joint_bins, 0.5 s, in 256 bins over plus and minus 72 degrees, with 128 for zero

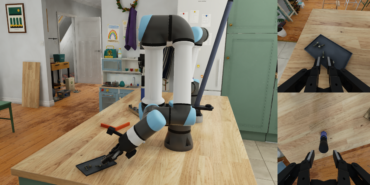R joints -21 -10 110 100 90 -1, 494 -443 275, 1 0 -100, 35 94 0, 50. L joints -100 7 154 156 42 84, 318 738 45, 73 7 -68, 10 -99 0, 16. Camera -59 1540 522, 28 -94 -21, -96 -29 1

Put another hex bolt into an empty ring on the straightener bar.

128 128 128 128 128 128 151 132 134 129 144 127 141 48
